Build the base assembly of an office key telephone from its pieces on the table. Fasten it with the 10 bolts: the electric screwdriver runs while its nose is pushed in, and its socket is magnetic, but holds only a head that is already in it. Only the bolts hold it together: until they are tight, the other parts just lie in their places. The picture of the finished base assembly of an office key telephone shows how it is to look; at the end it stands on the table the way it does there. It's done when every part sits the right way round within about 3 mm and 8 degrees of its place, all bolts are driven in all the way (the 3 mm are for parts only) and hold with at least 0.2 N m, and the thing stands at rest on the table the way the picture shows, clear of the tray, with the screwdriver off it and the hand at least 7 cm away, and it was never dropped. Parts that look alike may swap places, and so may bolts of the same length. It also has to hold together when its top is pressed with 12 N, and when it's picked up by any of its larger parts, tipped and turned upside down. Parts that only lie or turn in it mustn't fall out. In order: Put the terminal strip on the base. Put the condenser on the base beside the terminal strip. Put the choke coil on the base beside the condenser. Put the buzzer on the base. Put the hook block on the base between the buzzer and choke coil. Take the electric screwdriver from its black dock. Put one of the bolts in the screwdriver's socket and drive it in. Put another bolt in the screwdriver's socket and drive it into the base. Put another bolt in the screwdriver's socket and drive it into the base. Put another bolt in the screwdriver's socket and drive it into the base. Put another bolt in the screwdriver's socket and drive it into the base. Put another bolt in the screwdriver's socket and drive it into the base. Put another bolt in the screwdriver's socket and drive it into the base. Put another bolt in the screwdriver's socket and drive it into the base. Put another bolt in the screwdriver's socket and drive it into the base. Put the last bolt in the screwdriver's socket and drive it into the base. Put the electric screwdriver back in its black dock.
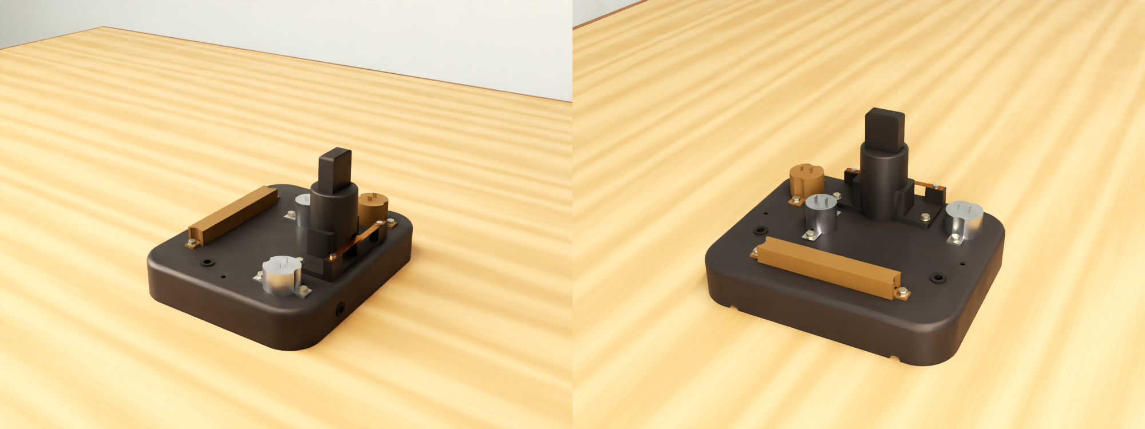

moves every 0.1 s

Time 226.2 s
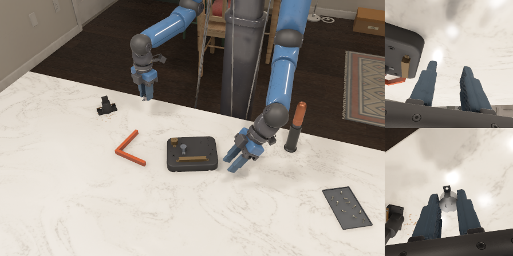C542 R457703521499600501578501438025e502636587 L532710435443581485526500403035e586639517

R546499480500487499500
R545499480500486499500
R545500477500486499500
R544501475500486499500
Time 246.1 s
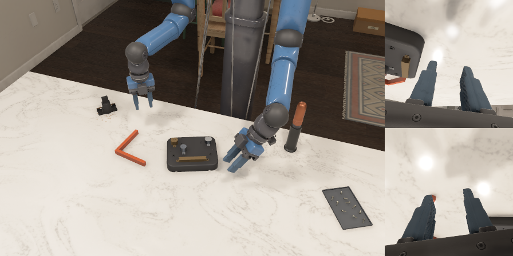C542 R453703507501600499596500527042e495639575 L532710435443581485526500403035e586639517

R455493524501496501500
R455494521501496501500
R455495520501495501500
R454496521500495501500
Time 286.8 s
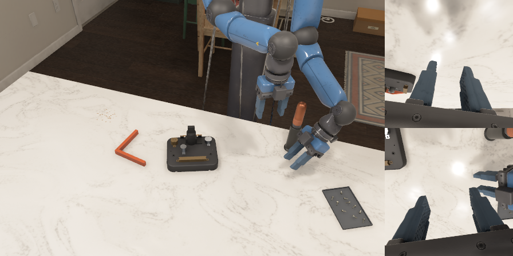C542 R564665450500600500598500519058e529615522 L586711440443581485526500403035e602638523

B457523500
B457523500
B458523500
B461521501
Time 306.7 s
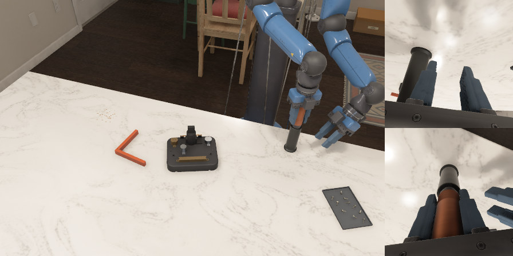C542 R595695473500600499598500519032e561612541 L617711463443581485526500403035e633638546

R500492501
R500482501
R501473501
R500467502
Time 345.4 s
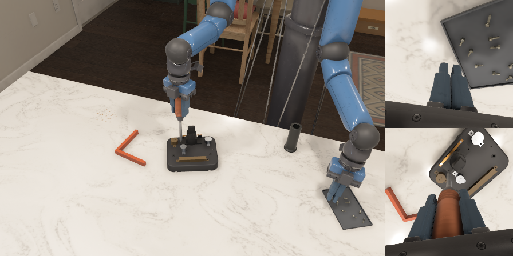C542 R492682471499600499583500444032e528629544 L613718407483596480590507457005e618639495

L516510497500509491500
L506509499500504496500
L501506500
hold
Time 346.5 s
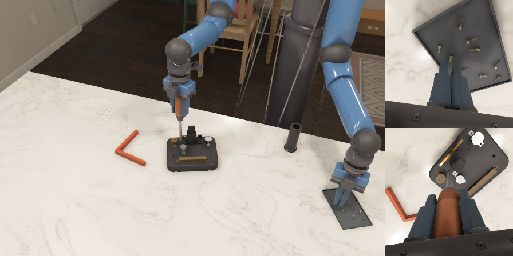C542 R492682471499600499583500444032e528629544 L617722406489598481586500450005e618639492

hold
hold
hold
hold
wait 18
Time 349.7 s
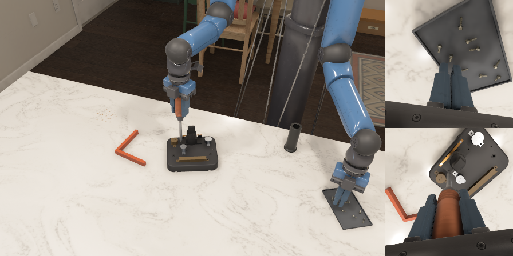C542 R492682471499600499583500444032e528629544 L617722406489598481586500450005e618639492

R501501501 L500502500500499500500
R502503501 L500504500500498500500
R502503501 L501505500500497500500
R501502501 L501506500500497500500
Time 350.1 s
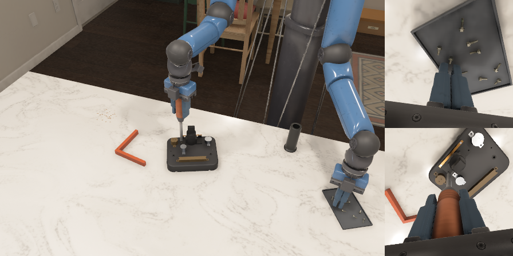C542 R493684472499600499583500444032e528629544 L617724406490598481588500453005e618639492

R501501501 L500506501
R501501501 L499505501
L500504501
R501500501 L500502500
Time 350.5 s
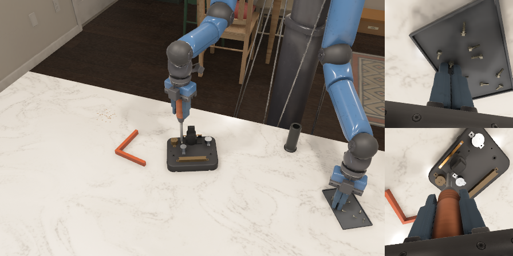C542 R493685472499600499583500444032e528629544 L617726406490598481588500453005e618638491

L500502500
R500500502 L499502499
R499501501
R498500500
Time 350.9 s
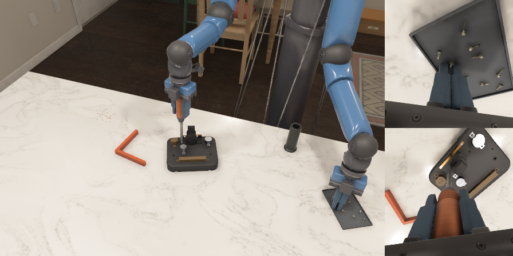C542 R493685472499600498583500444032e529629545 L617726406490598481588500453005e618638491

R499500499
R499499498
R501499498
hold
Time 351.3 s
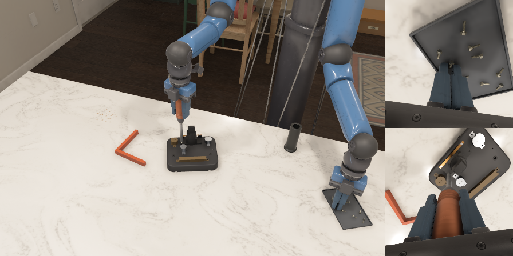C542 R493685472499600499583500444032e528629544 L617726406490598481588500453005e618638491

R501499500
R501500500
hold
hold
R500499500
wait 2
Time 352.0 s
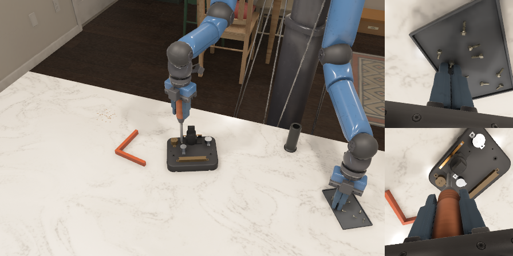C542 R493685472499600499583500444032e528629545 L617726406490598481588500453005e618638491

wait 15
L500502500500499500494
R500501499
R500503499
R500504499
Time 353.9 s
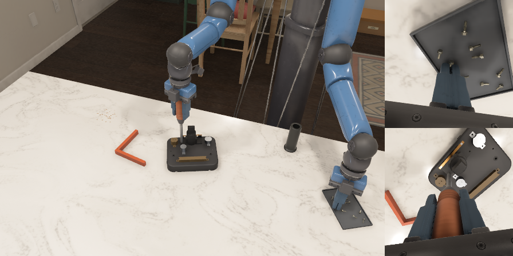C542 R493686472499600499583500444032e528629544 L617726406490598481589500454001e618638491

R500504500
R500505500
hold
R500504500
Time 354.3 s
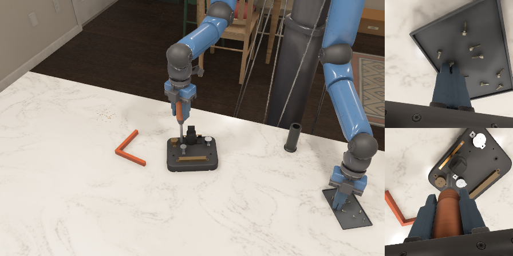C542 R493687472499600499583500444032e528629544 L617726406490598481589500454001e618638491

hold
hold
hold
R500504500 L500500500
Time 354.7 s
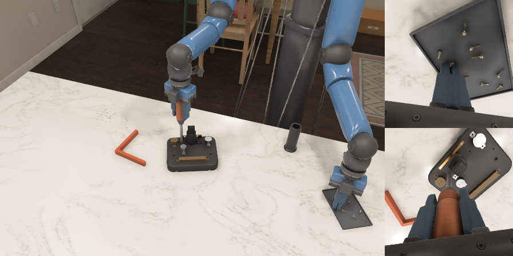C542 R493687472500600499583500444032e528629544 L617726406490598481589500454001e618638491

L498497500
L491492503501498502500
L483489507502496505500
R500504501 L472490513504493509500
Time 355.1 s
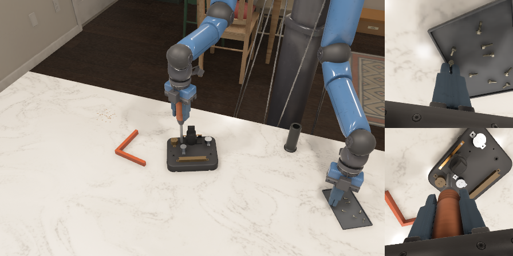C542 R493687472499600500583500444032e528629544 L614724408487598482590504457001e618639493

R500504500 L462492519506491511500
L455494524507489513500
L452494525508488514500
R501504500 L451495525510488515500
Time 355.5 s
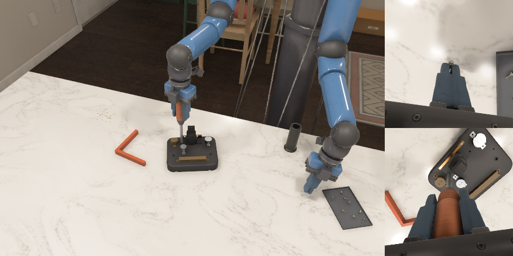C542 R493687472499600499583500444032e528629544 L593720419470595489593526476001e618639500

L450495524511488515500
L451495523511488514500
L452496523511488514500
L453496525512488514500
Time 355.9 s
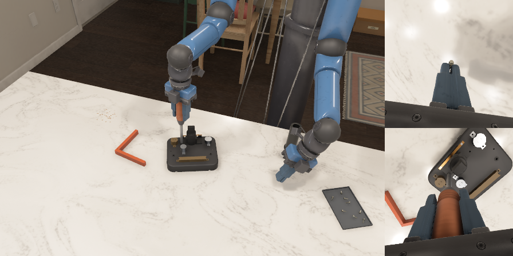C542 R493687472499600500583500444032e528629544 L574718428455589497589545496001e618639503

L453495526513488513500
R501504501 L453494525513489513500
R501505501 L452495525513490513500
L452495526514490513500
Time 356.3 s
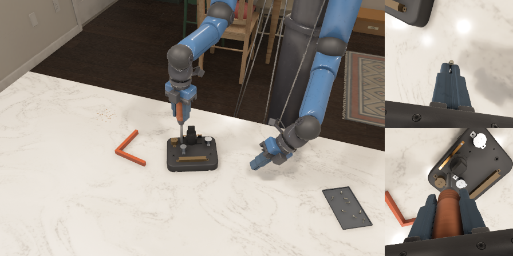C542 R493688472499600499583500444032e528629544 L551716441438578505577560523001e619639504

R500504500 L452495526515490512500
L453494525515491512500
L454493525515491512500
L454492524516492512500
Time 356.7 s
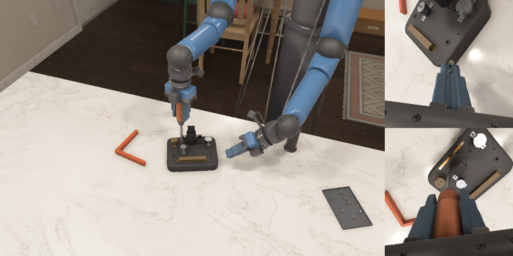C542 R493688472499600499583500444032e528629544 L533714451426566511563563545001e619639502

R499504500 L454493522516493511500
L460497518514494509500
R500505500 L470501515511495507500
L482505510507497505500
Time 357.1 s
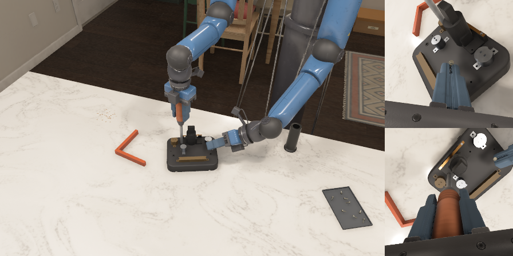C542 R493688472500600499583500444032e528629544 L516712460417553516550560563001e614639497

L491509504503498502500
L496510500501499501500
L499510499
L500508498
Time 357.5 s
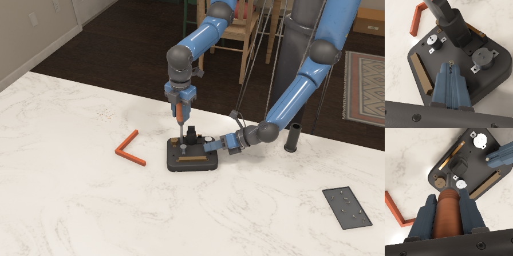C542 R493688472499600499583500444032e528629544 L514716462415550516547559565001e611638495

L499505499
L499504499500500499500
R499504500
R499504500
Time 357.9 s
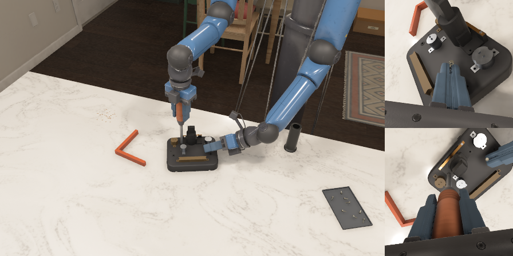C542 R493688472499600499583500444032e528629544 L514717461415550517548559565001e610638494

hold
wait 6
L499504500
L499505500
hold
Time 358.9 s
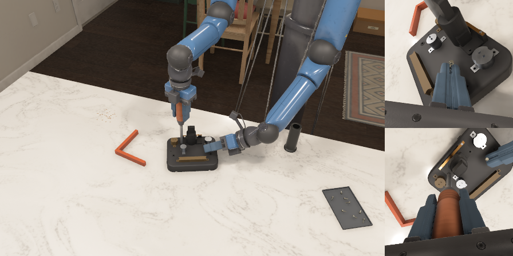C542 R493688472499600499583500444032e528629544 L514717461415550517547559565001e610638494

hold
hold
hold
hold
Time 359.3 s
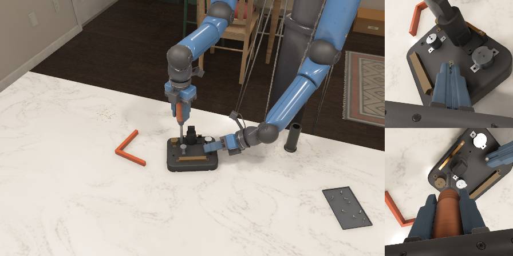C542 R493688472499600499583500444032e528629544 L514717461415550517547559565001e610638494

hold
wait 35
R500502500
R500500500
R500498500
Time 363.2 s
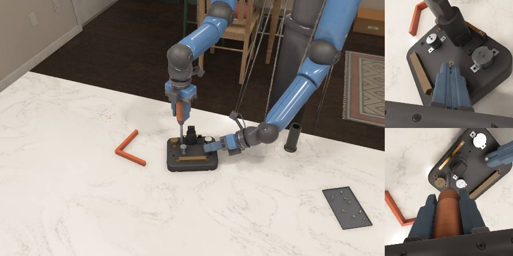C542 R493687472499600499583500444032e528629544 L514717461415550517547559565001e610638494

R500496500
R499491500
R499487499
R499489498 L500501500
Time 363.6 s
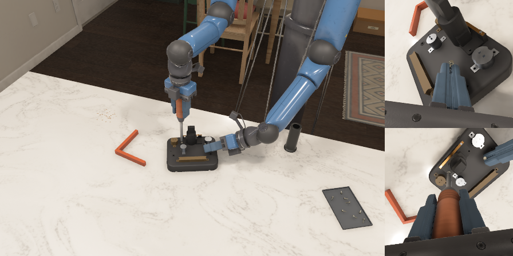C542 R493684472499600499583500444032e528629544 L514717461415550517547559565001e610638494

R500490497499500499500 L500498499
R506488493494500499500 L501493497500498499500
R515484489489500499500 L502487494500496500500
R525480484482500498500 L503484488500492501500
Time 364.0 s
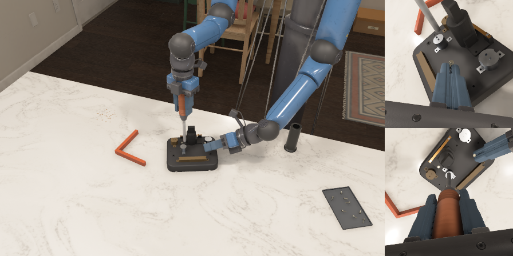C542 R497678468501599487583492444032e530630546 L514713459415551513545558568001e613639496

R531479479477500497500 L503484480499486502500
R533481475474500496500 L504487472499481503500
R532483474473499496500 L506490466500479505500
R526488477478500497500 L506490462500478508500
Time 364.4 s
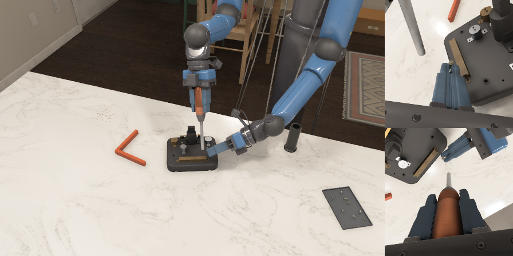C542 R511670457506587451582468453032e536635557 L516707446412545488521561577001e617639500

R519493481483500497500 L505489461500478510500
R512498487489500498500 L506490464501480510500
R505501493 L507491469500483510500
R502501497498500500500 L506493477500487509500
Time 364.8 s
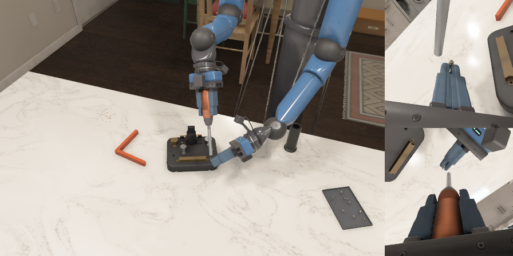C542 R515670452507580440581461457032e539636561 L518704432412534466493561579001e616639499

L504496485500492506500
L502497493500496503500
hold
hold
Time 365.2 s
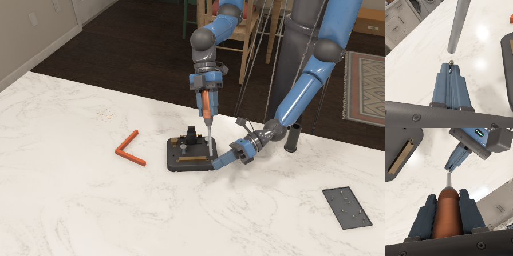C542 R515670452507579440581460457032e539636561 L519703428413529459483560578001e616639499

hold
hold
hold
hold
hold
R500499500
hold
hold
hold
hold
hold
hold
hold
L500500500
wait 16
R500500500
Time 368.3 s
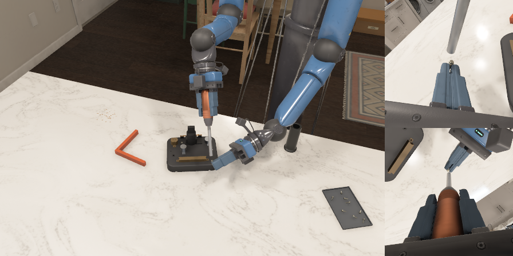C542 R515670452507579440581460457032e539636561 L519703428413529459483560578001e616639498

R500503500
R501505499
R502506498
R502506498 L500499500
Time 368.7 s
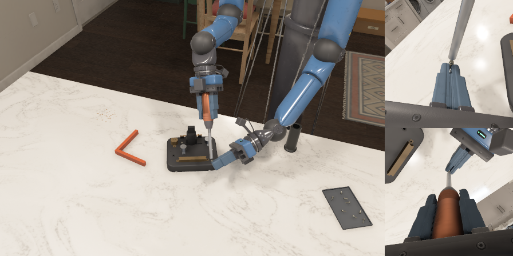C542 R515672451507579440581460457032e539636561 L519703428413529459483560578001e616639498

R502503499
R501501499
R501501498
R501502498
